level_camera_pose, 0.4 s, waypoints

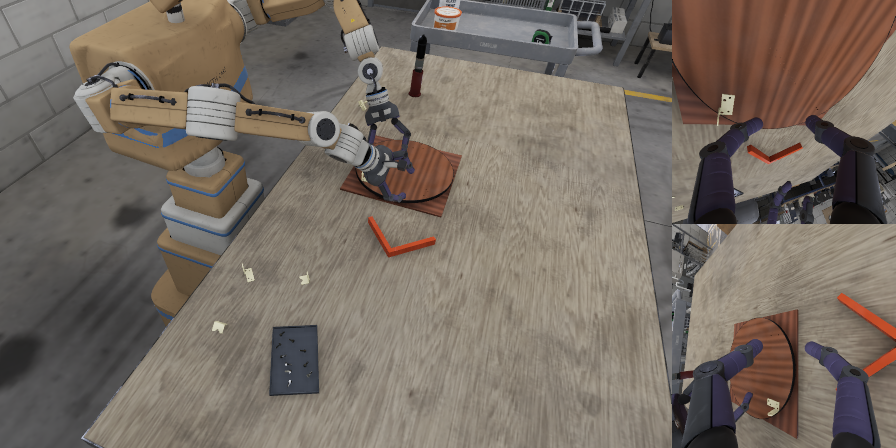R 177 683 815, 66 69 30, -32 62 -72, 49, tips 0 -33 146, 0 33 147. L 164 731 995, 29 88 -39, 95 -29 5, 50, tips 0 34 146, 0 -33 147. Base. Camera 824, 1 71 70, 100 -1 0
R544671454566569530468562428049t500500500i500500500 L541683499529588461595471505050t500500500i500500500 B500500500

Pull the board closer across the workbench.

R556684449577562512488533407050 L547686500539582459563444447050
